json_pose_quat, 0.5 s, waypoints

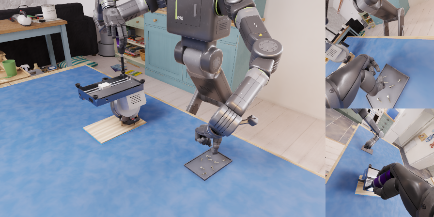R 418 -58 326, -3 2 -100, 34 94 1, 28, tips 17 27 124, 23 71 125, 6 70 125, -10 43 56, -22 42 51. L 408 419 36, -2 -3 -100, 54 84 -3, 4, tips 18 -33 106, 18 -61 108, 6 -43 74, -10 -40 66, -21 -39 60. Base. Camera 1058 834 621, -62 -62 -49, -71 70 0
{"right": {"position": [0.418, -0.058, 0.326], "rotation": [0.014, -0.170, -0.985, -0.010], "gripper": 0.028, "thumb": [0.017, 0.027, 0.124], "index": [0.023, 0.071, 0.125], "middle": [0.006, 0.070, 0.125], "ring": [-0.010, 0.043, 0.056], "little": [-0.022, 0.042, 0.051]}, "left": {"position": [0.408, 0.419, 0.036], "rotation": [0.007, -0.280, -0.960, 0.016], "gripper": 0.004, "thumb": [0.018, -0.033, 0.106], "index": [0.018, -0.061, 0.108], "middle": [0.006, -0.043, 0.074], "ring": [-0.010, -0.040, 0.066], "little": [-0.021, -0.039, 0.060]}, "base": [0.000, 0.000, 0.000]}

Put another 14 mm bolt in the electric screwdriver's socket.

{"right": {"position": [0.416, -0.058, 0.345], "gripper": 0.013, "thumb": [0.020, 0.060, 0.111], "index": [0.021, 0.055, 0.121], "middle": [0.006, 0.055, 0.119], "little": [-0.021, 0.041, 0.051]}, "left": {"position": [0.408, 0.420, 0.036], "rotation": [0.006, -0.280, -0.960, 0.016], "thumb": [0.018, -0.033, 0.107], "middle": [0.006, -0.044, 0.074], "ring": [-0.010, -0.040, 0.065]}}
